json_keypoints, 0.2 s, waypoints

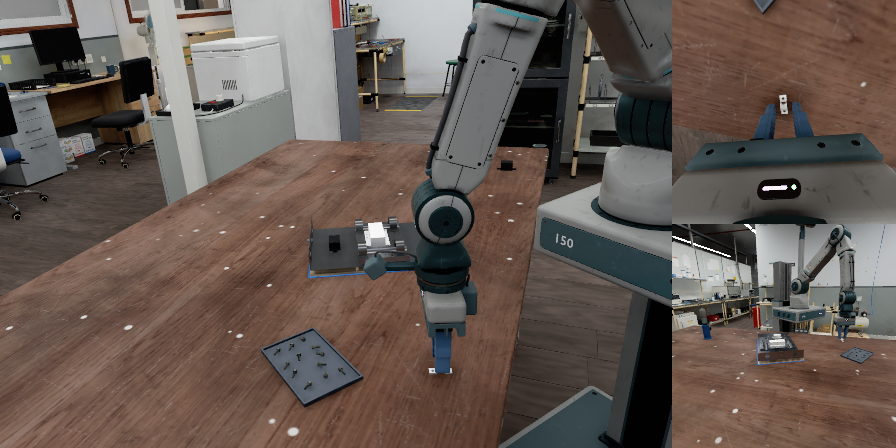R 462 -43 27, 0 0 -100, -57 -82 0, 24. Base. Camera 864 394 497, -45 -80 -40, -85 52 -7
{"arm": {"points": [462.1, -43.4, 147.1, 474.5, -24.8, 27.2, 449.5, -60.9, 27.1]}, "base": [0.0, 0.0, 0.000]}

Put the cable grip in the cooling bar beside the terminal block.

{"arm": {"points": [462.6, -42.4, 138.9, 474.5, -24.4, 18.8, 449.8, -60.7, 18.9]}, "base": [0.1, 0.0, -0.001]}
